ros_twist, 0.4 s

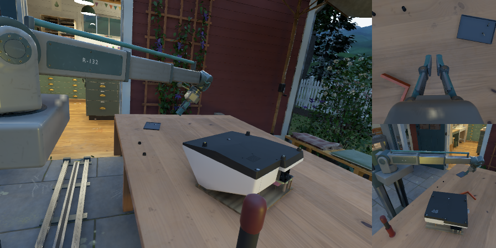R 650 542 900, -54 4 -84, 8 100 0, 11. Base. Camera 261 -583 1163, 35 90 -26, 94 -33 10

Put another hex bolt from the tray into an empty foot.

twist: {linear: {x: -0.075, y: 0.175, z: -0.052}, angular: {x: 0.06, y: 0.26, z: -0.46}}
gripper: {position: 0.011}
cmd_vel: {linear: {x: 0.000, y: 0.000}, angular: {z: 0.000}}
